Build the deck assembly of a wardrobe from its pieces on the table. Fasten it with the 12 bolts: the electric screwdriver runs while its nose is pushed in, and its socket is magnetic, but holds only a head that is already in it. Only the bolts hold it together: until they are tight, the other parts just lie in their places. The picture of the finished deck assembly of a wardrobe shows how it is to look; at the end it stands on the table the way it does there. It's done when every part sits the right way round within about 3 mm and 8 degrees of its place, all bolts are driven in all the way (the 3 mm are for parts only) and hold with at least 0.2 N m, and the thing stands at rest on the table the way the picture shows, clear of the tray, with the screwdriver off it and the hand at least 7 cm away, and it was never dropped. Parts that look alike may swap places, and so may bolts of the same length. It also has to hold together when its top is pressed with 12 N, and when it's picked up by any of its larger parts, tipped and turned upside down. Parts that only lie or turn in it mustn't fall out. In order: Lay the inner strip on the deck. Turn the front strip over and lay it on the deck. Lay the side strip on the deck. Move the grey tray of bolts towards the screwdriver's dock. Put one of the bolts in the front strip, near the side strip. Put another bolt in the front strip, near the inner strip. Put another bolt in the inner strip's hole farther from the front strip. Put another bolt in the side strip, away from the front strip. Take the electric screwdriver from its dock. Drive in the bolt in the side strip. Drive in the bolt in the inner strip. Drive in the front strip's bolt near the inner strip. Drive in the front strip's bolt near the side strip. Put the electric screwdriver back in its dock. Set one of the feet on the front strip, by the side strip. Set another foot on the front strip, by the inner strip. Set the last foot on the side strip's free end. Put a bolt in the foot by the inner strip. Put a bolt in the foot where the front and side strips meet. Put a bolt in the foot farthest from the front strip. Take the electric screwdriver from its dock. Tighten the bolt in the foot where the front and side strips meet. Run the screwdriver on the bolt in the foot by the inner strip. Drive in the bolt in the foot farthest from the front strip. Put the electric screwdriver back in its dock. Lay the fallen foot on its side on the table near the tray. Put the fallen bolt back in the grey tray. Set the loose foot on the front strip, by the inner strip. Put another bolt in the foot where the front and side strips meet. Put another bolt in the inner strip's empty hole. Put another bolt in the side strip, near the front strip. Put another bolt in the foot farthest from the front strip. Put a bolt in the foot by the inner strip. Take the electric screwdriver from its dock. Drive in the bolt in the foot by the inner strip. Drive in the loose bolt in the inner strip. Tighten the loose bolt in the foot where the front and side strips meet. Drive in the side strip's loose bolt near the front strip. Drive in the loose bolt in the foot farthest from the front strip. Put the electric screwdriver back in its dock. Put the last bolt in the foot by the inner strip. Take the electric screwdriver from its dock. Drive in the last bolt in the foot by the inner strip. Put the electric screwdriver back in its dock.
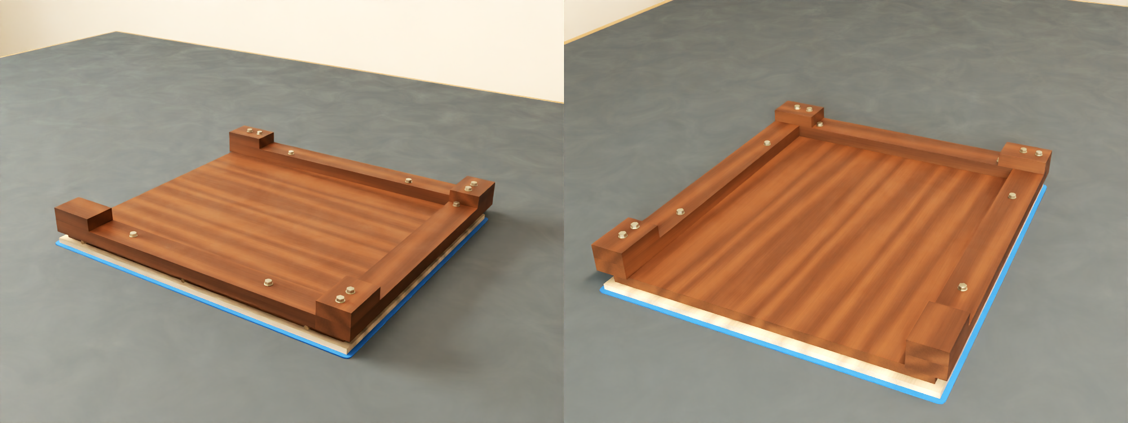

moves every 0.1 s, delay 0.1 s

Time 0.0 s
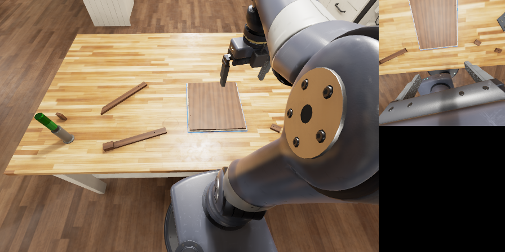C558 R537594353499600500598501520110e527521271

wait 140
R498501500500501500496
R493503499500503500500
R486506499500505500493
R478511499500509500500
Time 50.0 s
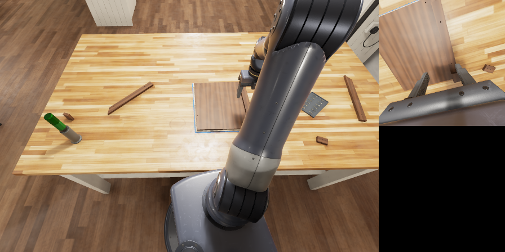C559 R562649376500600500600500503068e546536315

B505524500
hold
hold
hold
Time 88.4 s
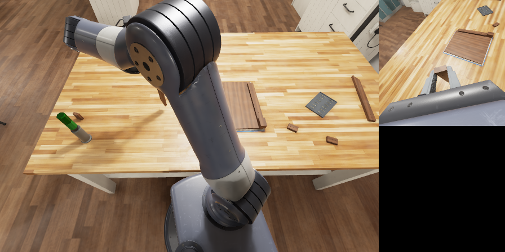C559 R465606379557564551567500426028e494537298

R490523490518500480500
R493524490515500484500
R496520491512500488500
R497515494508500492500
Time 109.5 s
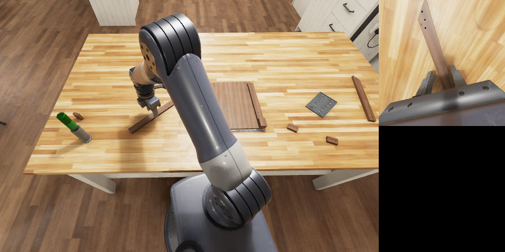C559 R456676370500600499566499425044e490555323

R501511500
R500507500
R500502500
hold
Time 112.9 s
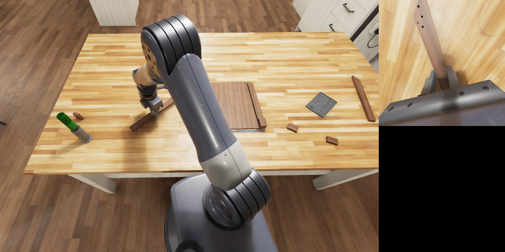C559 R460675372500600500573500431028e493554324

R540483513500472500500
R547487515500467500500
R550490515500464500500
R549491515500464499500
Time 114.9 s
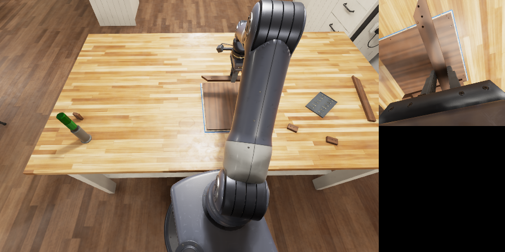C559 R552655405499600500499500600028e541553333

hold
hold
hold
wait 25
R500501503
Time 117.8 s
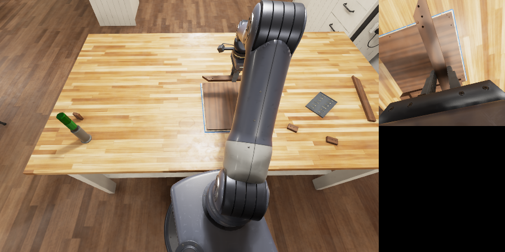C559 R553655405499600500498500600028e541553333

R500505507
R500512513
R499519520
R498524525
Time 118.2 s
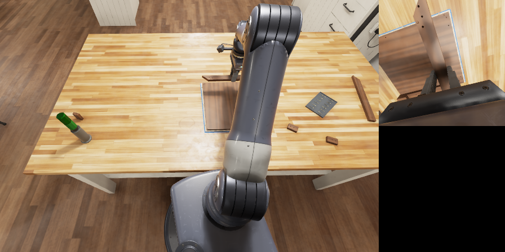C559 R553657409499600500498500600028e541557336

R499525526
R499524522
R498523517501500499500
R499518511
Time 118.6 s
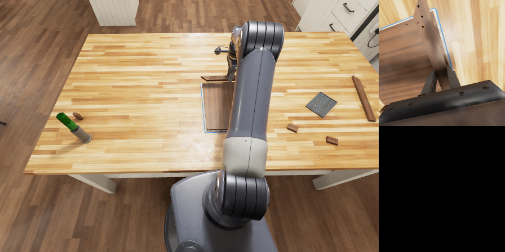C559 R552668420499600500497500600028e541570346

R500512505
R500508500
R500504499
R500502499
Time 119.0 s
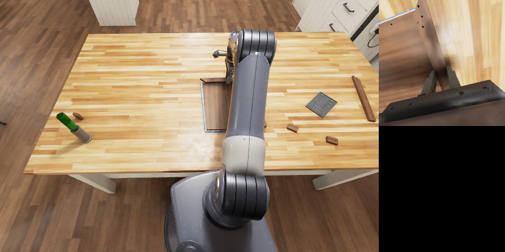C559 R552675423500600501497499600028e541576349

hold
hold
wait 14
R500500499
R500501498499500501500
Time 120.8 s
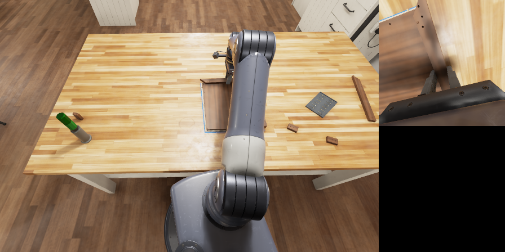C559 R552676423500600501497499600028e541576349

R500502498
R500502498500500500500
R500502499
R500502500
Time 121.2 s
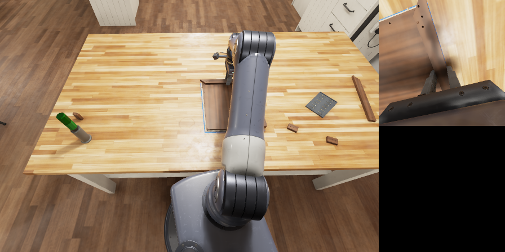C559 R552677422499600500497500600028e542577349

hold
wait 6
R500502500
hold
hold
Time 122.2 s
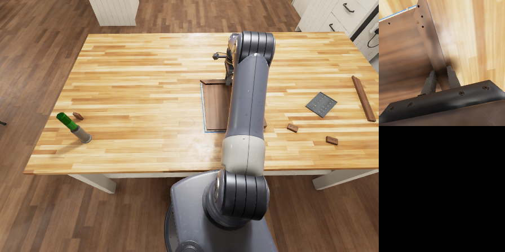C559 R552677423499600499497501600028e541577350

hold
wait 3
R501500500500500500514
R501498500500500500511
R501497499
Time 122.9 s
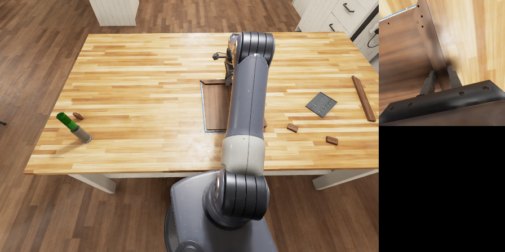C559 R552678423499600499498501600039e542578350

hold
R500497499
R500496499
R501491499500500500515
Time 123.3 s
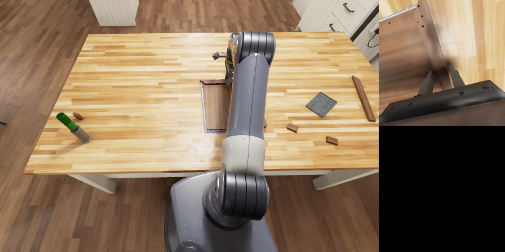C559 R552676423499600499498501600039e542577349

R503483499
R506475500500500500528
R508468500
R510464500500500500511
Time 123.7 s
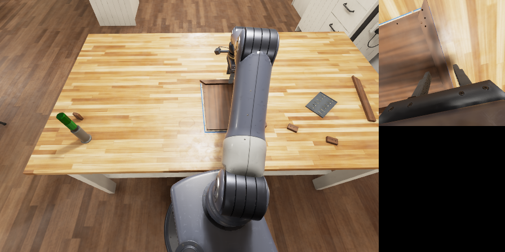C559 R554669423499600499497501600061e542574348

R509464501
R506469501
R504478499
R503487498
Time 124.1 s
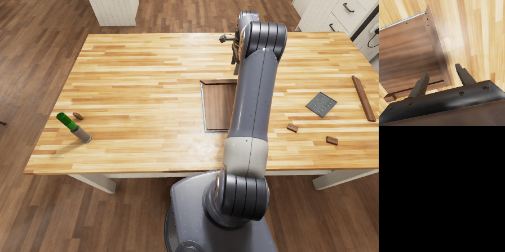C559 R557654423499600499497501600068e543569345

hold
hold
hold
hold
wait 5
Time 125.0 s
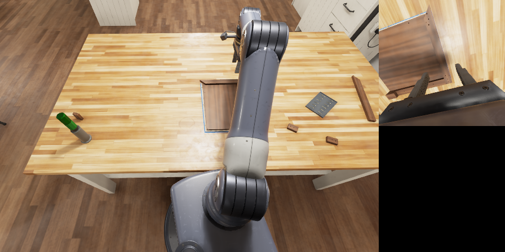C559 R557652423499600499497501600068e543568344

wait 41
B499495500
B497487500
B495476500
B493466500
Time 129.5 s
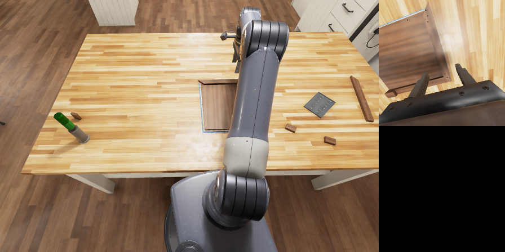C559 R563650427500600499497501600068e548565348

B492458500
B490450500
B488445500
B487439500
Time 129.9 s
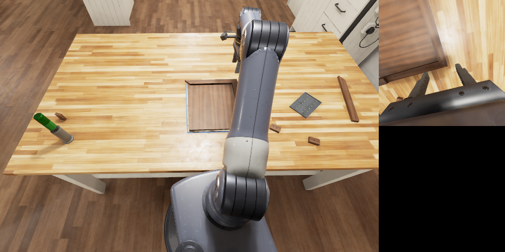C559 R564651425500600499497501600068e548566346

R501499499 B487437500
B487435500
B486434500
B487436500
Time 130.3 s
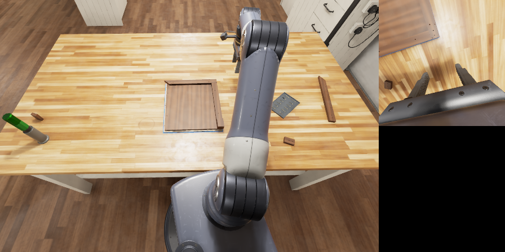C560 R568652423499600499498501600068e553567344

B488441500
B489446500
B490451500
B492461500
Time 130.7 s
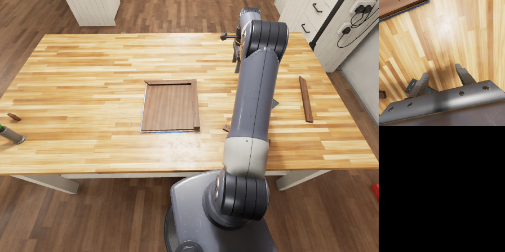C559 R562650428499600499497501600068e548565349

B493469500
B495478500
B498488500
hold
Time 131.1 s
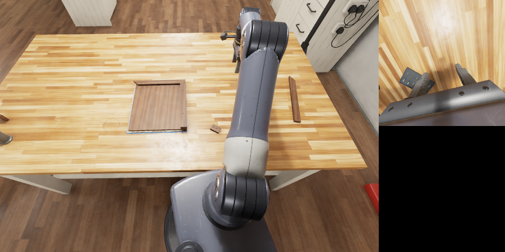C559 R559651426499600499497501600068e544566347

hold
hold
hold
hold
hold
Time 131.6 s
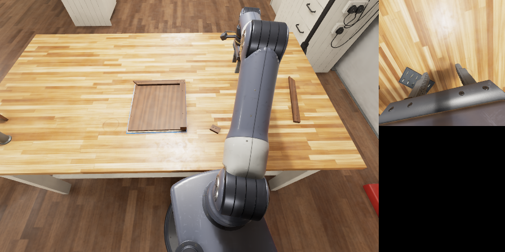C559 R559651426499600499497501600068e545566347

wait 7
R501499499
R505499497500503500500
R511499495500507500500
R521497491501513500500
R529496486501519499500
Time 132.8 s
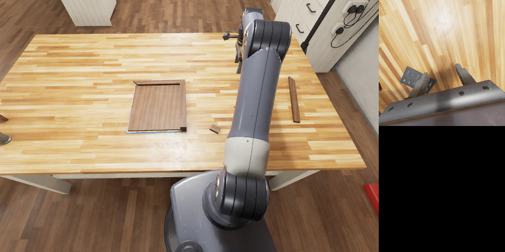C559 R564651424499600500508500600068e548565345

R536497484500524499500
R542498483500528500500
R545498481500529500500
R546497478500530500500
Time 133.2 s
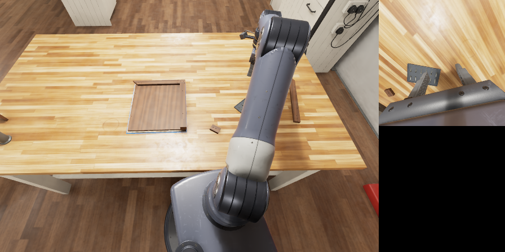C559 R579650418500600500542500591068e553563342

R545497479500530500500
R545496480500530500500
R546496481500530499500
R544498481500529499500
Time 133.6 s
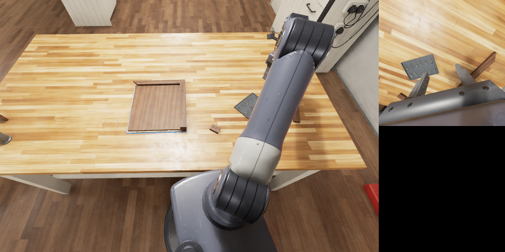C559 R599649409499600500578501563068e563561338

R546499481501530500500
R546500482501530500500
R545499481500530500500
R543496481500530499500
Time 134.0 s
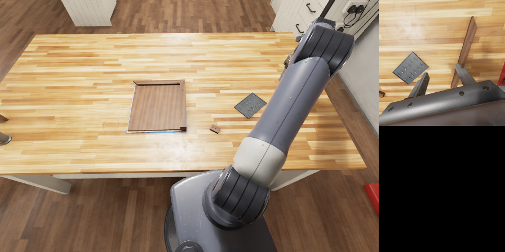C559 R619649401499600500598500522068e573564334

R537496483500526499500
R530498486500521500500
R522498490500515500500
R514498494500509500500
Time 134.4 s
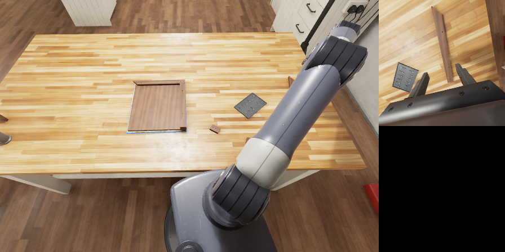C559 R634648395500600500599500485068e581568331

R506499497500504499500
hold
R499499499
hold
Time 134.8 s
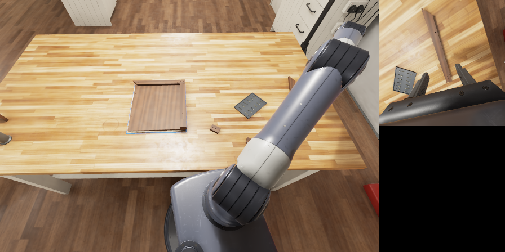C559 R637647394500600500598500479068e583569331

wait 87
R499499500500500500491
R499503500
R499510501500500500484
R500521503
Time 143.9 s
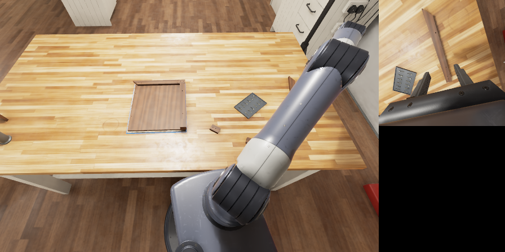C559 R637648394500600500598500479059e583570331

R500531506501500500494
R501537508
R501539510500500500500
R501537509
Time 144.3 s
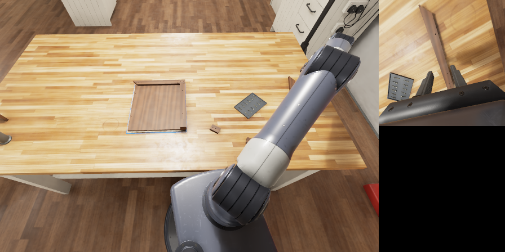C559 R637663397500600500598500479044e586580335

R501532506
R501524503
R500518500
R499512499
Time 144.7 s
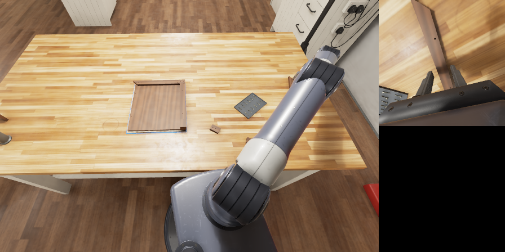C559 R638675399500600500598500479044e587588338

R500508498
R500504498
R500501498
hold
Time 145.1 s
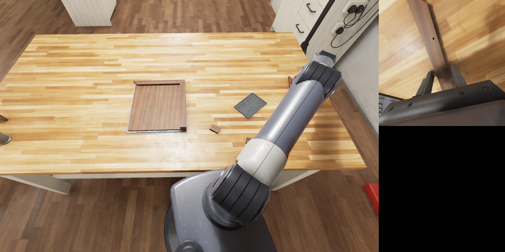C559 R638680399500600500598500479044e587590338

R500499499500500500474
hold
hold
hold
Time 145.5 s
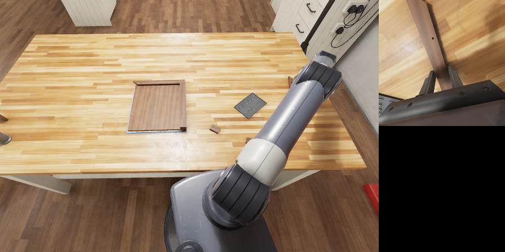C559 R638680399500600500598500479030e588590338

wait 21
R499498500
R499495499
R497490499
R493485499
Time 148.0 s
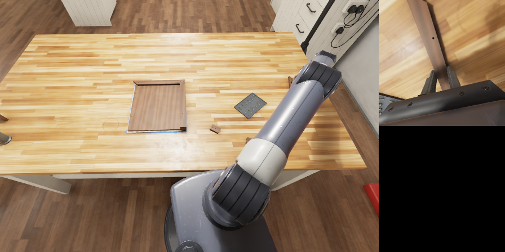C559 R638679399500600500598500479028e587589338

R486483500
R476483499500499500500
R466485499500498500500
R456486498500498500500
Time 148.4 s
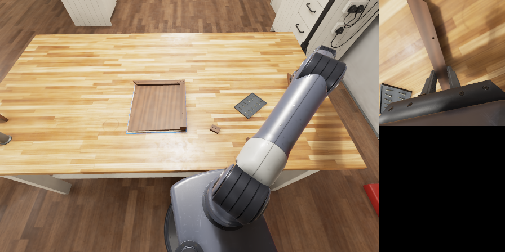C559 R630672399500600500598500480028e581577337

R449488495500498501500
R448489493
R448491493500498500500
R447493495500498500500
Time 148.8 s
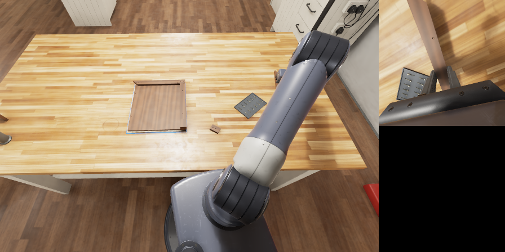C559 R612668398500600500598500482028e573565336

R446495496500498501500
R448496497500498501500
R447497497500498500500
R447497496500498500500
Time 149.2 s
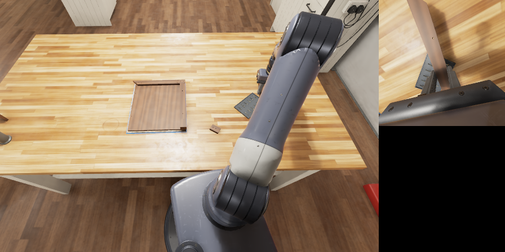C559 R585666396500600500599500486028e557554334

R449497495
R450496495500498501500
R449495495
R448494496500498500500
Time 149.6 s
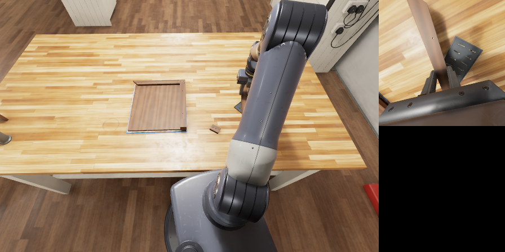C559 R563664394500600500599500488028e546549332

R448493496500498500500
R450492496500498501500
R452493496500498501500
R450494496500498501500
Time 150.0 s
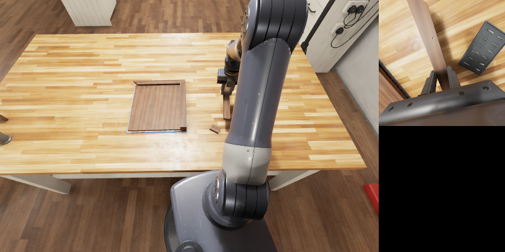C559 R543662393500600501600500491028e537546331

R449495496500498501500
R448494496500498500500
R448493497500498500500
R447493496500498501500
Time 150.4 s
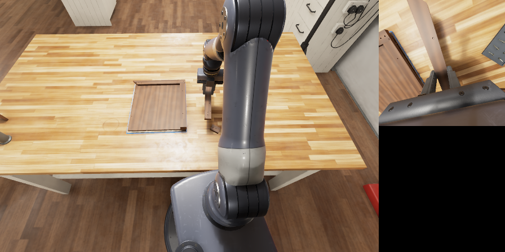C559 R521660391500600500600500494028e526544329

R447493495500498501500
R447494495
R448495495500498500500
R447495495
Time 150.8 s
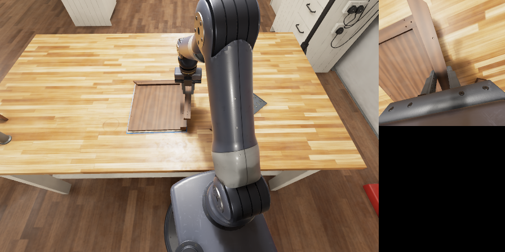C559 R497657390500600500600500496028e515544327

R448493496500498501500
R447493498500498501500
R448493498500498501500
R450496497
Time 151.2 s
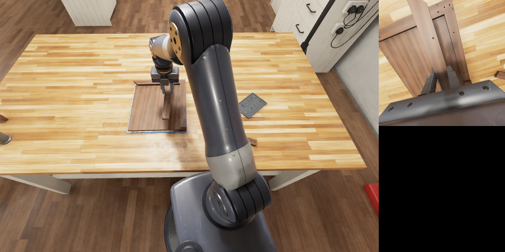C559 R471654388500600500600500499028e502549326

R452496497500498501500
R457496497
R465495498500499500500
R476496499500499500500
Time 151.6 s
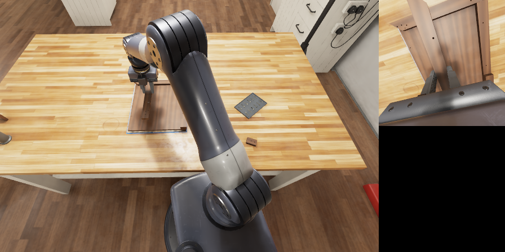C559 R453653387500600500600500502028e494553326

R486497499
R495498499
hold
R501499499
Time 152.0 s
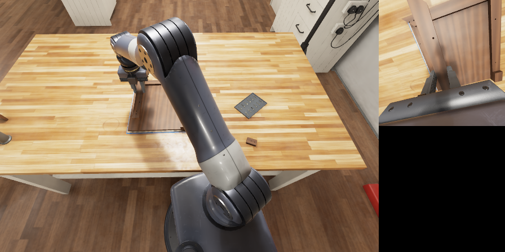C559 R445652387500600500600500503028e490556327

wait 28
R500500499
R497503500
R492507500
R486513499
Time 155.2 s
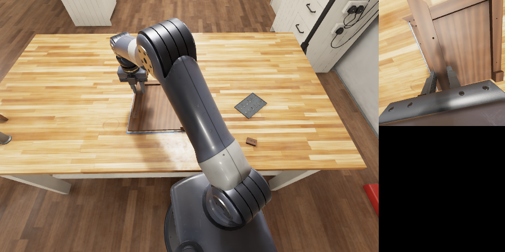C559 R444653387500600500600500503028e490556327

R480519498
R475525497
R476526498
R481525499
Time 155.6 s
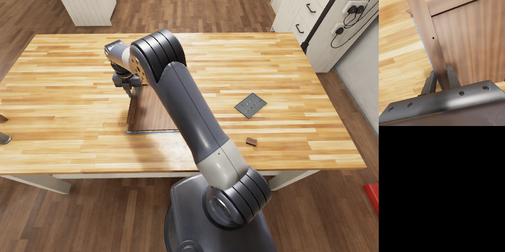C559 R434663387500600499600500503028e482567330

R487522499
R494516499
R499511499
R501506499
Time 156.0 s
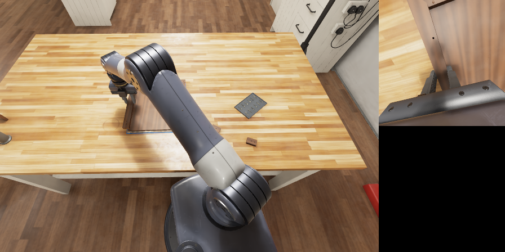C559 R429672386500600499600500503028e478572331

R502503498500500501500
R501500499
hold
hold
